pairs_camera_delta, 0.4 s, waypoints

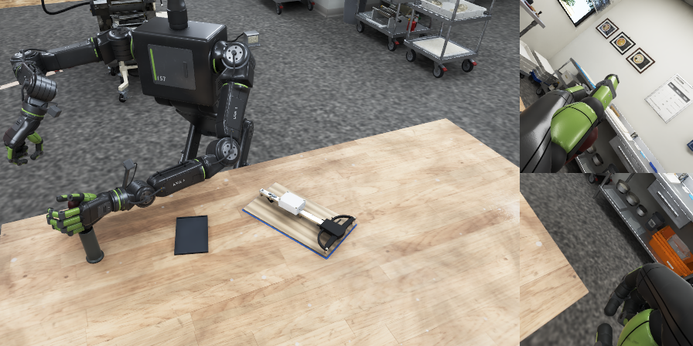R -679 -32 1217, -1 79 61, -68 45 -58, 2, tips 18 35 106, 18 60 108, 6 43 74, -10 41 66, -21 39 59. L -520 78 1038, -99 -9 -9, -4 -48 87, 0, tips 65 -95 80, 24 -87 109, 5 -87 113, -13 -79 106, -32 -69 91. Base. Camera 907, 1 -79 -62

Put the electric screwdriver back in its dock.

R: position x=+0 y=+0 z=+0 grip=-1 thumb thumb_x=+0 thumb_y=+1 thumb_z=+0 index index_x=+0 index_y=-1 index_z=+1 middle middle_x=+0 middle_y=+0 middle_z=+0 ring ring_x=+0 ring_y=+0 ring_z=+0 little little_x=+0 little_y=+0 little_z=+0 | L: position x=+0 y=+0 z=+0 rotation rx=+0.0 ry=-0.1 rz=+0.1 grip=+45 thumb thumb_x=+4 thumb_y=+7 thumb_z=+6 index index_x=+10 index_y=-57 index_z=-14 middle middle_x=+1 middle_y=-69 middle_z=-15 ring ring_x=-9 ring_y=-68 ring_z=-12 little little_x=-17 little_y=-52 little_z=-4
